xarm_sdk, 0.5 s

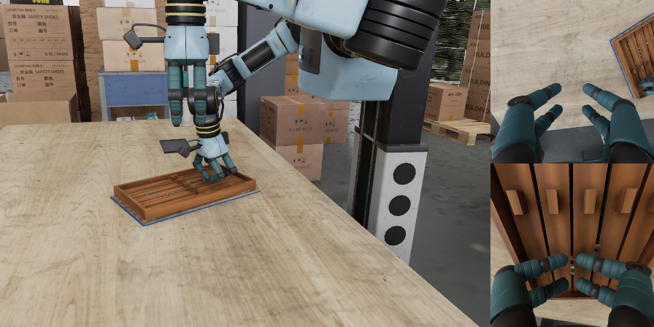R 338 -14 22, -14 -9 -99, 54 -84 0, 9, tips 19 -12 109, 19 12 109, -19 12 109, -19 -12 109. L 393 338 276, 0 0 -100, 0 -100 0, 29, tips 19 22 130, 19 -23 131, -19 -23 131, -19 23 131. Base. Camera 371 980 411, -10 -94 -32, -99 10 2
right.set_servo_cartesian([337.8, -14.3, 21.8, 179.8, 9.7, 32.5])
right.set_gripper_position(66)
right.move_thumb(18.6, -12.5, 109.0)
right.move_index(18.6, 12.4, 109.2)
right.move_middle(-18.6, 12.0, 108.7)
right.move_ring(-18.6, -12.4, 108.9)
left.set_servo_cartesian([392.8, 338.3, 275.9, 179.9, 0.3, 0.0])
left.set_gripper_position(223)
left.move_thumb(18.6, 22.4, 130.4)
left.move_index(18.6, -23.1, 130.9)
left.move_middle(-18.6, -22.6, 130.8)
left.move_ring(-18.6, 23.0, 130.7)
base.move(0.0, 0.0, 0.0)

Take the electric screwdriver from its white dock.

right.set_servo_cartesian([333.7, -17.9, 44.9, 179.7, 9.8, 32.5])
right.set_gripper_position(65)
right.move_thumb(18.6, -12.3, 109.0)
right.move_index(18.6, 12.3, 109.1)
right.move_middle(-18.6, 12.2, 108.4)
right.move_ring(-18.6, -12.5, 108.8)
left.set_servo_cartesian([392.8, 338.2, 275.9, 180.0, 0.3, 0.0])
left.move_thumb(18.6, 23.1, 130.5)
left.move_index(18.6, -22.4, 130.9)
left.move_middle(-18.6, -22.2, 130.7)
left.move_ring(-18.6, 22.6, 130.6)
base.move(0.2, 0.1, 0.0)
